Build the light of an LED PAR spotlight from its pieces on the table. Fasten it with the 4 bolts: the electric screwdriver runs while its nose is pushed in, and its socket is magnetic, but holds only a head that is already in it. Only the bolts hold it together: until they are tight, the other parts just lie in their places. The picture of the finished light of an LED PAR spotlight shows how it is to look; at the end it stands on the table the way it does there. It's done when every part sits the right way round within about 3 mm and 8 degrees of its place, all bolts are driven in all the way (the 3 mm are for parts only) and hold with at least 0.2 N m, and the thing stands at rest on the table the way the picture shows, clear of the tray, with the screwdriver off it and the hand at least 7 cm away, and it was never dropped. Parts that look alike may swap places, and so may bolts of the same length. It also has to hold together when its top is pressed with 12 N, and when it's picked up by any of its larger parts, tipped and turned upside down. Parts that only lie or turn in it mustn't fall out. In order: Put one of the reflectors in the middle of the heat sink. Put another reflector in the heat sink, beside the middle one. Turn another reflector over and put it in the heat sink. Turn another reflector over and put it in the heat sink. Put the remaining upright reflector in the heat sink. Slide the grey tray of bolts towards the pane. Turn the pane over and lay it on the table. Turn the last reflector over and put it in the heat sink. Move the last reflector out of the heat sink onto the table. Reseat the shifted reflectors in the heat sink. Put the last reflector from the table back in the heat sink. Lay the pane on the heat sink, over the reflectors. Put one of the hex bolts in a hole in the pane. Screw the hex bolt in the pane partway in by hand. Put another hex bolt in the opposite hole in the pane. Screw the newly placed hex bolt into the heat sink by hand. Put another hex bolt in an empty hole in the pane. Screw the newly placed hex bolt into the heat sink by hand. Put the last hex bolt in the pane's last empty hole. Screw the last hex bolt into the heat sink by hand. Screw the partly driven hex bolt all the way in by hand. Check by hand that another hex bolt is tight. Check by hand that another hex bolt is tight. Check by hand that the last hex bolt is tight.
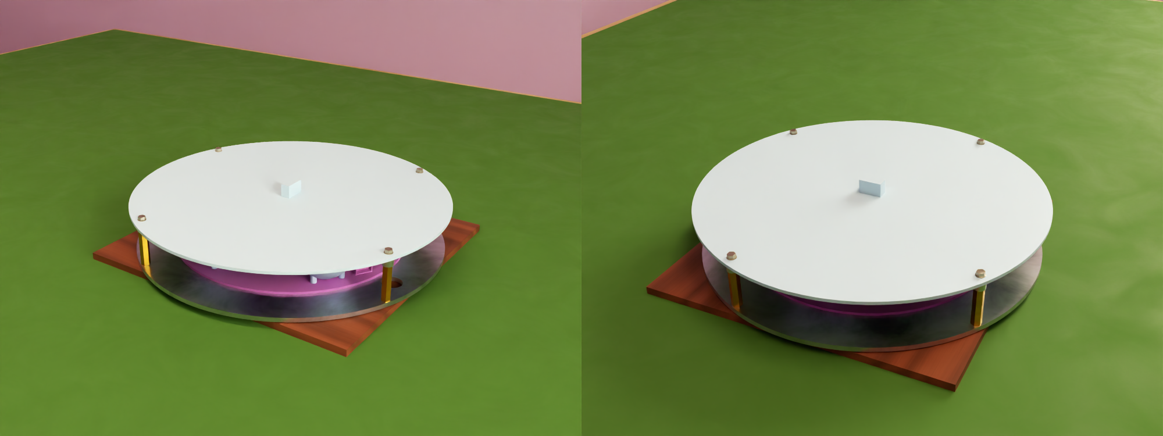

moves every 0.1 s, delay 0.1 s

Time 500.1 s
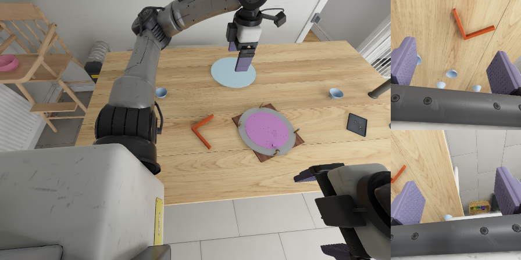C560 R552572251500600500508500400094e568556177 L536578360501600500507500400094e465567383

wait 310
L502502499501498500500
L503503499501497500500
L504504499501496501500
L504505499502495501500
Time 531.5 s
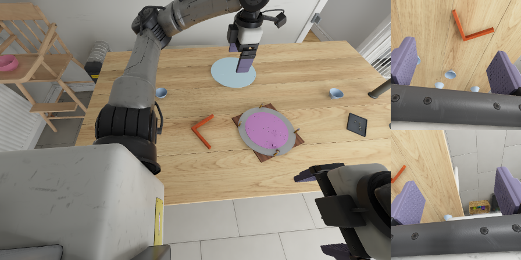C560 R552572251500600500508500400094e568556177 L537579360501600501510501401094e466566383

L505507498502494500500
L506509498503492500500
L506510499503491501500
L506511500504490501500e502488499
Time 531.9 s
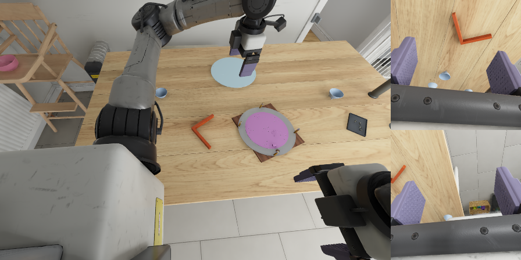C560 R552572251500600500508500400094e568556177 L539582359500600505521505402094e467563383

L506512500504488500500
L505513501505487499500e499487499
Re499505501 L503516503505486500500e498488498
L502514505505485499500e497485497
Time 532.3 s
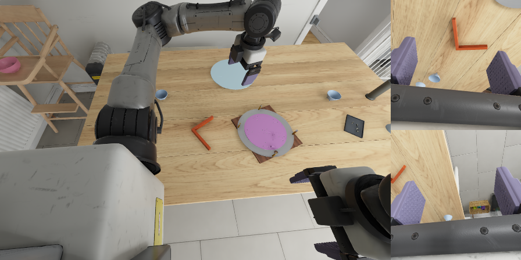C560 R552576251500600500508500400094e568559176 L541592360498599512539512408094e467562383

L499518507505484499500e496487497
L497516509506483499500e495484497
L496517511506482499500e494484497
Re500498499 L492520513506481499500e492486497
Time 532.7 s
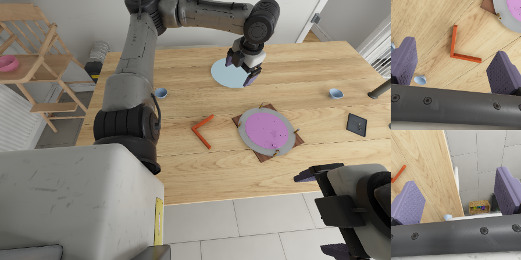C560 R552572251500600500508500400094e568557177 L540595364495598519560518422094e465551382

L488519516506480498500
L486519517506479497500
L483520519506479497500
L479520520506478497500e484483494
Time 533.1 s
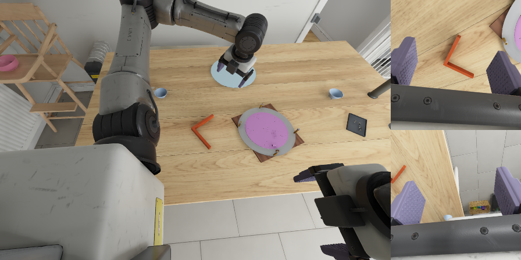C560 R552573251500600500508500400094e568556177 L534604371492596525581521445094e460546380

L476520521506478496500e482487495
L472520521505477496500e479489495
L469519521505477496500e478489494
L466521520504477496500e477492493
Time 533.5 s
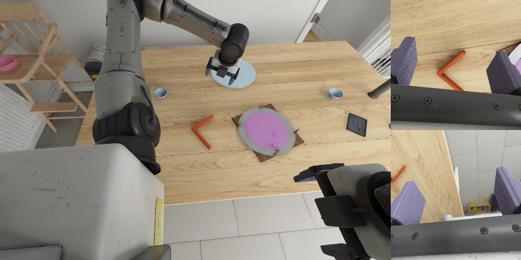C560 R552572251500600500508500400094e568556177 L523612380488595529595519476094e452541378

L464520518504477495500e476492493
L462520517503477495500e476493493
L461521514503478495500e476495492
L460521511502478496500e476498492
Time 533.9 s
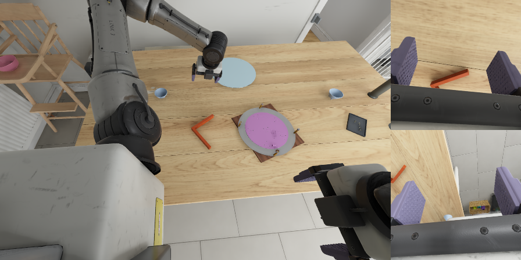C560 R552573251500600500508500400094e568556177 L507621387485594529599512509094e442538375

L460521508501478496500e475500491
L461520506501479495500e476500491
L462520502500480495500e477501492
L464520499500481496500e478502492
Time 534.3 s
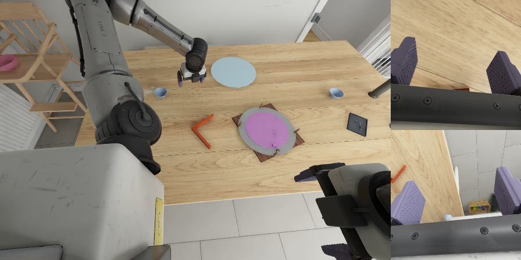C560 R552572251500600500508500400094e568556177 L491629390483595525592506539094e432538371

L467520497499482497500e480504492
L469519496499484497500e481505492
L471516495499485496500
L475515494499486497500e484504493
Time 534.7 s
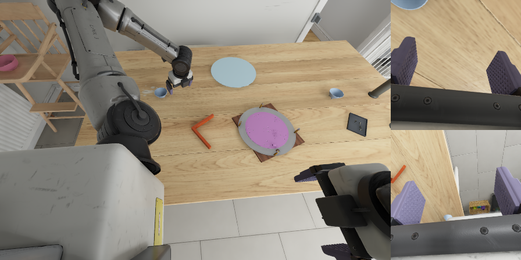C560 R552572251500600500508500400094e568556177 L478637388483596520580502560094e424539368

L478514493499488498500
L481513492499490498500e487506494
L484510493499491498500
L488508494499493498500
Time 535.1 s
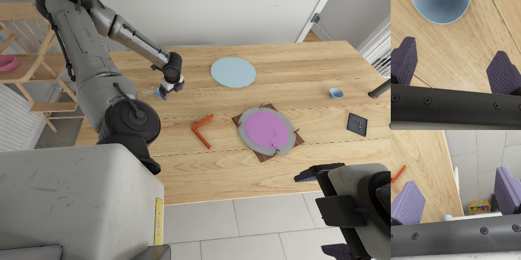C560 R552572251500600500508500400094e568556177 L469642385483597516569500572094e419541366

L491506496499495499500e494503497
L495504497499497499500
L498502499
L499501499
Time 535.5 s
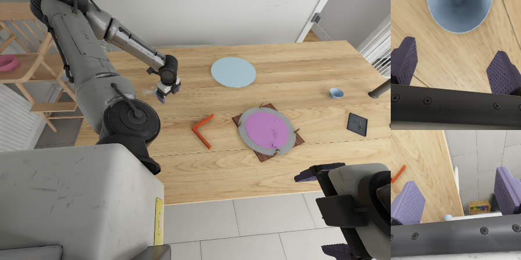C560 R552572251500600500508500400094e568556177 L467644384484598514566500575094e417542365

hold
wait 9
L500500500500499500500
hold
hold
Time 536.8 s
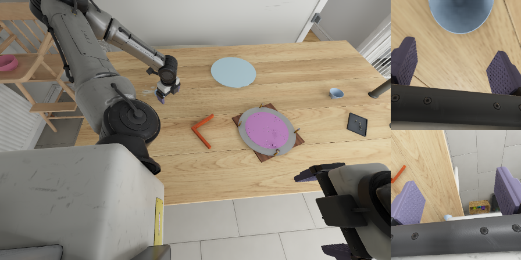C560 R552572251500600500508500400094e568556177 L467644384484598514565500576094e417542365

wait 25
L498500502500500500494
L491499508500499500500
L483499514499498499500
L476501519499497499500
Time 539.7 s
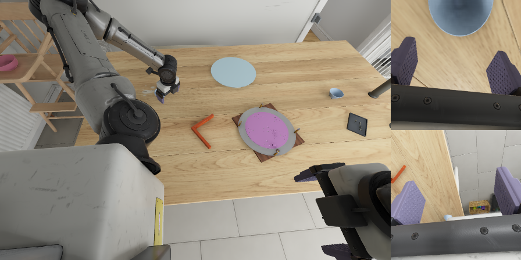C560 R552572251500600500508500400094e568556177 L464644386484598514564500576088e415540363

L474504520499496499500
L480508515
L489511509500499499500
L495511503
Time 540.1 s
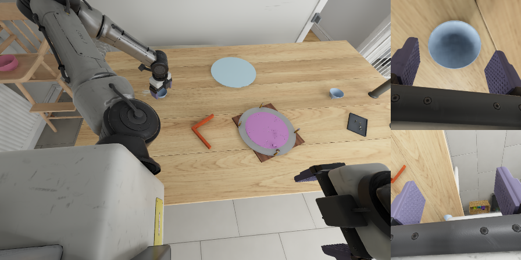C560 R552572251500600500508500400094e568556177 L455646393484598512561500579088e414540362

L498509501e499507503
L499507500
L500505500
L500504500
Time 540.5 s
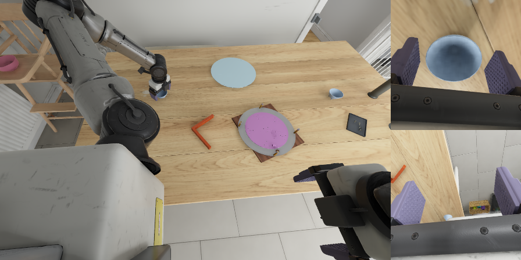C560 R552573251500600500508500400094e568557177 L454651393485598512561500579088e414544363

L500503500
hold
hold
L500500500500499500467
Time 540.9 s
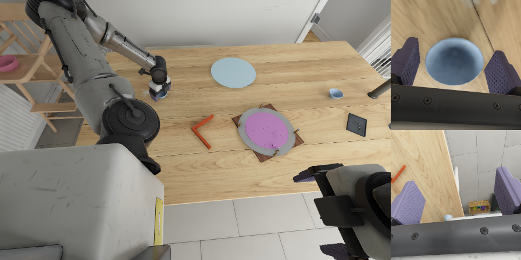C560 R552573251500600500508500400094e568557177 L454652393485598512561500579088e414544364

hold
L500500500500500500500
hold
hold
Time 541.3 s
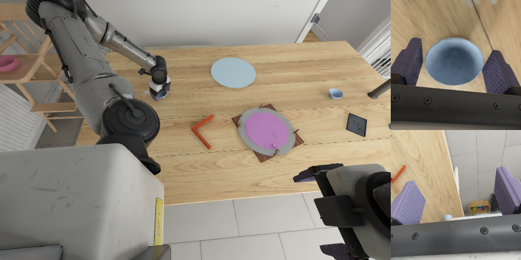C560 R552573251500600500508500400094e568557177 L454652393485598512561500579072e414544364

hold
hold
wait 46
L500495499
L500485499
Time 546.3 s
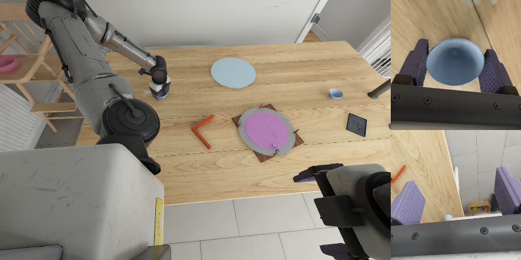C560 R552573251500600500508500400094e568556177 L454651393485598512561500579066e414543363

L506475497500501500500
L517468493499504500500
L531469488499507500500e502491497
L542478484500509500500
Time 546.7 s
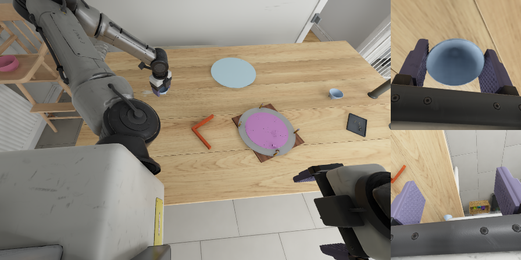C560 R552573251500600500508500400094e568556177 L461639390486598512565500576066e413538360

L548488481500510500500
L550493480499510500500
L550493480499510499500
L549492480499510499500e524516519
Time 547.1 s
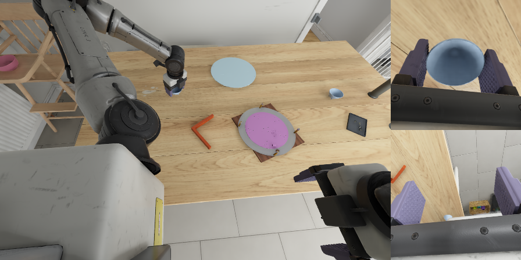C560 R552572251500600500508500400094e568556177 L481635382488598513575501566066e421540367

L549492481500510500500
L549492481500510500500
L549492481499511500500
L548492482499511499500
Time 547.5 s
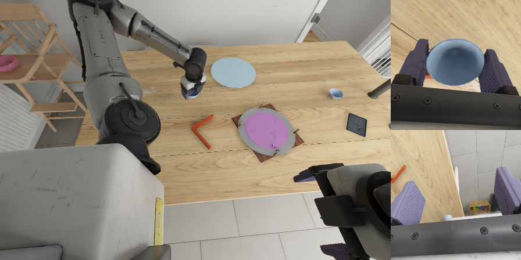C560 R552573251500600500508500400094e568556177 L501631374490598514584501554066e434548375

L549493482499510499500
L549495481500510499500
L549498480500510500500
L548501480500510500500
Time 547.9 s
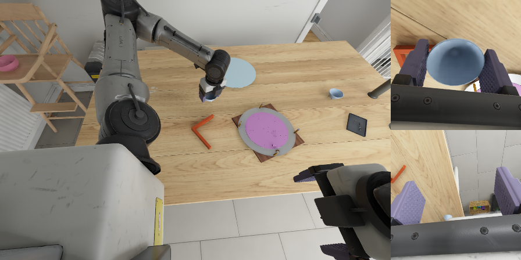C560 R552573251500600500508500400094e568556177 L522629366492599515591501541066e450559381

L548503480500510500500
L549505482501511500500
L549506483501511500500
L549506482500510500500
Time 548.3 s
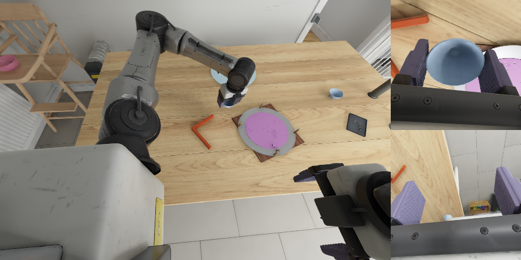C560 R552573251500600500508500400094e568556177 L542631359494598517596501527066e470572383

L549506480500510499500
L550507479501510499500e550523489
L550507479501511499500
L549506480501511500500
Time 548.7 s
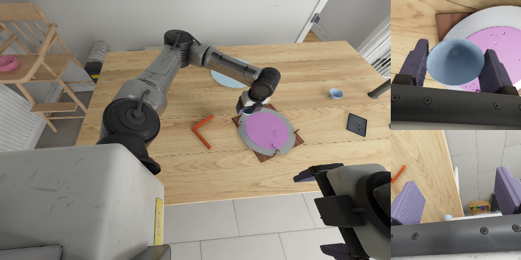C560 R552573251500600500508500400094e568556177 L563634350497598518599500512066e491583379

L546506481500510500500
L544505482500509500500
L538506485500508499500
L527510489501506499500
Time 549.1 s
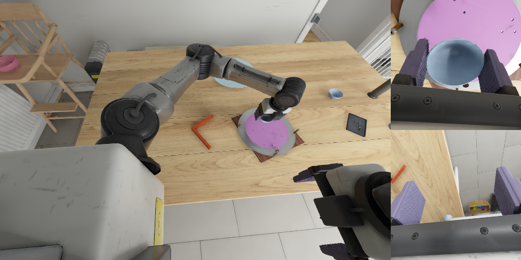C560 R552573251500600500508500400094e568557177 L581636342499598518600501499066e508589371

L515513494
L507512498500502500500e506502497
L503509500
L501505501
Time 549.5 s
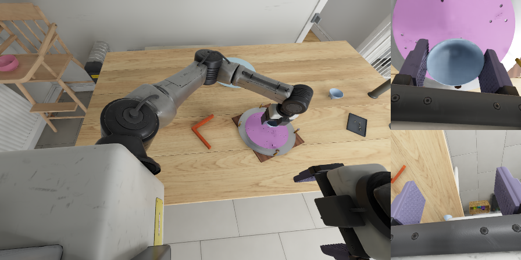C560 R552572251500600500508500400094e568556177 L585640341500598518600501495066e512590368

L500504500
L500504500
L500503500
hold
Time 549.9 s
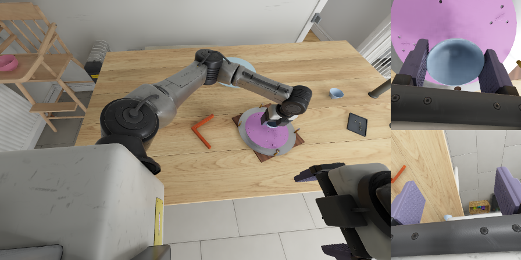C560 R552572251500600500508500400094e568556177 L585642341500598518600501495066e512591368

hold
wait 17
L500501499501500500500
L500503498504500500500
L500505497507500501500
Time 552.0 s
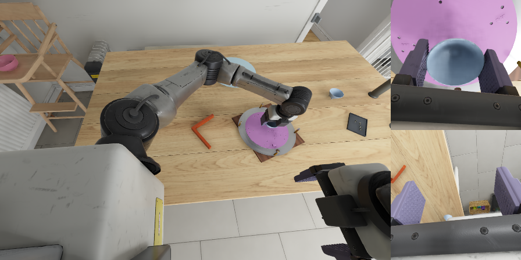C560 R552572251500600500508500400094e568556177 L585642341500598521600501495066e512591368

L501506496509501501500
L500507497508501501500
L500508498507501501500
L500508499505500501500
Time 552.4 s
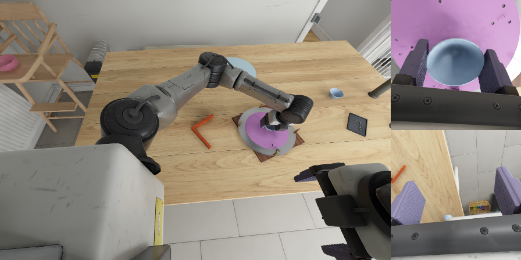C560 R552572251500600500508500400094e568556177 L586645339499595531600503494066e515593365

L500507499
L500505499
L500503500
L501502500
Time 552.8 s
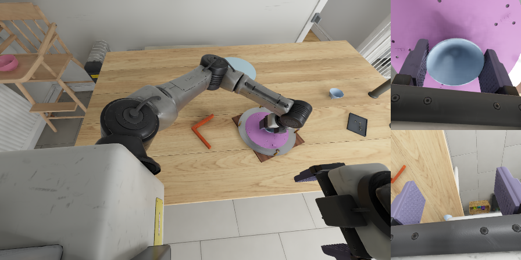C560 R552572251500600500508500400094e568556177 L586647339499594534600503495066e516594365

L501502500
hold
L499502499
hold
L500502499
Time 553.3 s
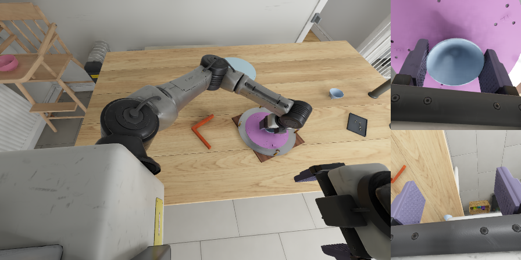C560 R552572251500600500508500400094e568556177 L586647339499594534600503495066e516594364

L501502499
L500502498
L499502498
L501501499
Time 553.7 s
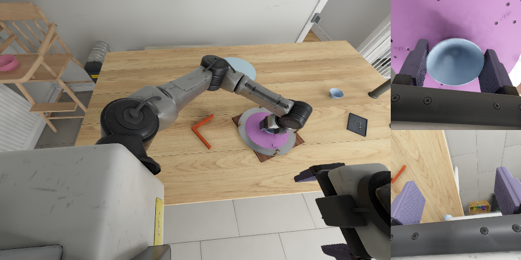C560 R552572251500600500508500400094e568556177 L586648339499594534600503495066e516594364

hold
L500501499
L499501499
L499501499498500499500
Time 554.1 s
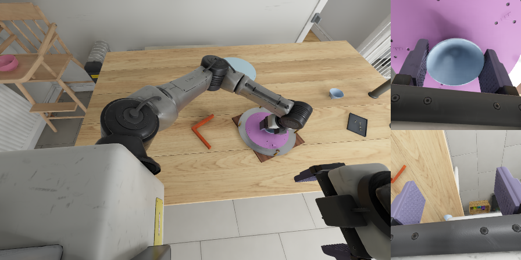C560 R552572251500600500508500400094e568556177 L586648339499594534600503495066e516594364

L500502500497500499500
L500502501494500498500
L499502501493500498500
L499502501493499498500
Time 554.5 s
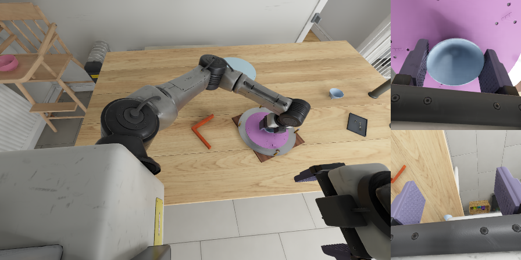C560 R552572251500600500508500400094e568556177 L586648339501596527600500495066e514594366

L499502501493498498500
L499502501494497498500
L499503501495499498500
L500503501497504499500
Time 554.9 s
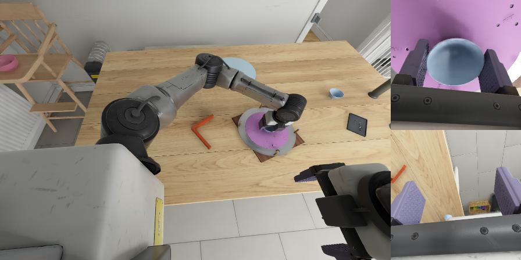C560 R552572251500600500508500400094e568556177 L585648340503598518600497497066e511594367

L500503501498506500500
L500503500499500500500
L500502499500495500500
L500502500501499500500
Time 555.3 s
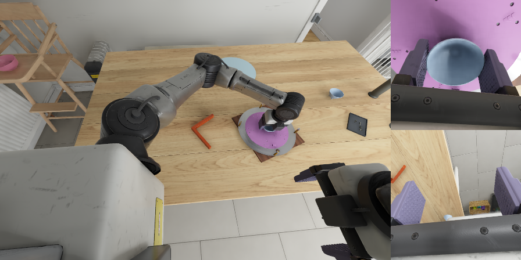C560 R552572251500600500508500400094e568556177 L586648340504598517600497495066e511594368

L500502500501502500500
L500502500501500500500
hold
hold
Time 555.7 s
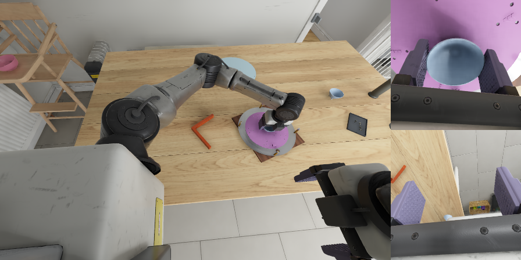C560 R552572251500600500508500400094e568556177 L586648340504598518600497494066e511594368

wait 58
L500502500500500500514
L500502500500500500510
hold
hold
hold
hold
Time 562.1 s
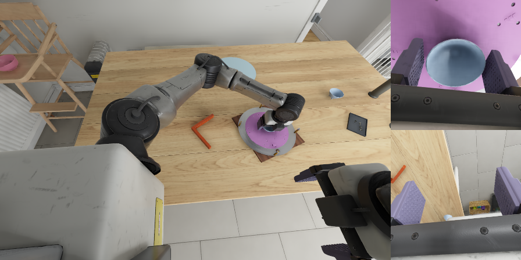C560 R552572251500600500508500400094e568556177 L586649340504598518600497494078e511594368

hold
hold
L500496500
L500487499
L498477497500505501500e500488503
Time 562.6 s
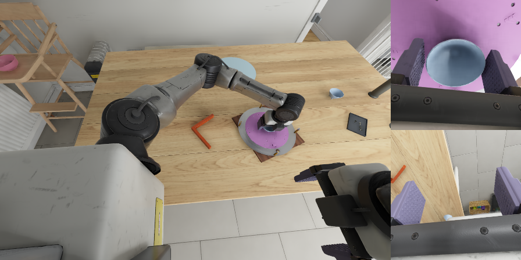C560 R552572251500600500508500400094e568556177 L586648340504598518600497494076e511594368

L495468491500512501500
L492466487500519501500
L489472484499525501500
L487480483499528501500
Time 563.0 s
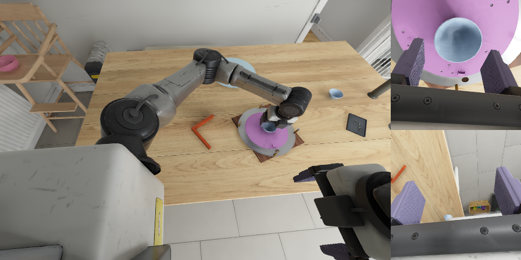C560 R552573251500600500508500400094e568556177 L583636336506598517597498475076e509589370

L488484482499529501500
L488486482500528501500
L488486482500528501500
L487487483500528500500
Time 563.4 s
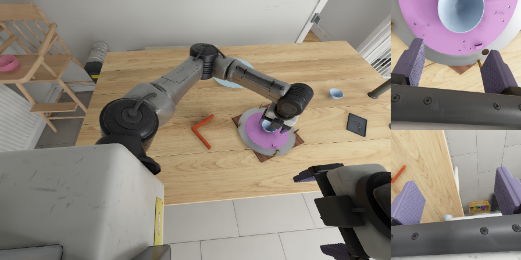C560 R552573251500600500508500400094e568556177 L578629328512598513579499438076e507586372

L487487482500528500500e496491504
L487487482501528500500
L488486482501527500500
L489487484500524500500
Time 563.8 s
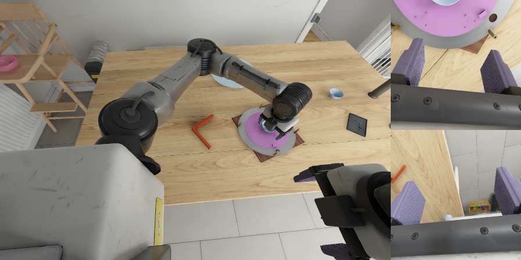C560 R552572251500600500508500400094e568556177 L573623320516598508547499412076e506583373

L491490488500519500500
L494493492500512500500
L497497496500506500500
hold
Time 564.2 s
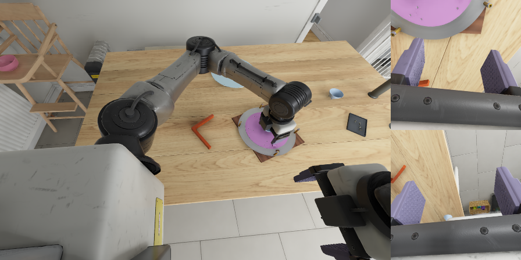C560 R552572251500600500508500400094e568556177 L569620316518598504525499403076e506582373

hold
L500500500
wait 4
B500500501
B500500505
B500499511
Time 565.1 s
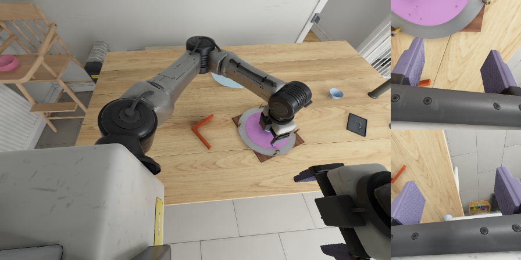C560 R552572251500600500508500400094e568556177 L569620315518598504524499403076e505582374

B500498518
B500498525
B500497531
B500497537
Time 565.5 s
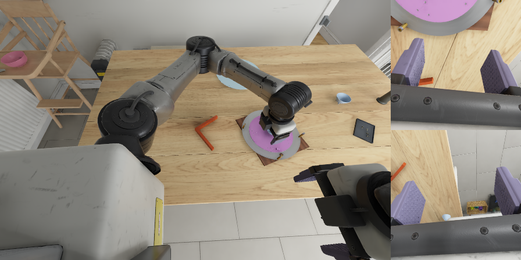C560 R552572251500600500508500400094e568556178 L569620315518598504524499403076e504582374

B500496544
B499495549
B499495555
B499494560
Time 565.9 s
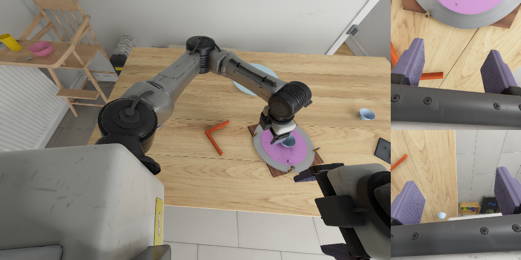C560 R552572251500600500508500400094e569556179 L569619316518598504524499403076e502582374

B499493565
B498493569
B498493573
B497492577
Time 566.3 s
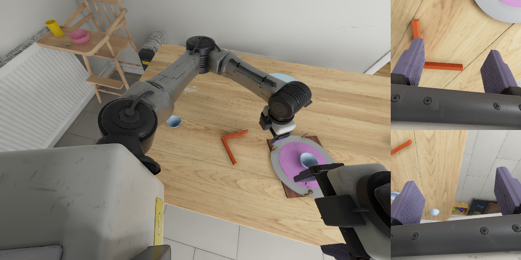C560 R552572251500600500508500400094e569556179 L569620315518598504524499403076e501582374

B496491580
B495491582
B495491585
B495491587
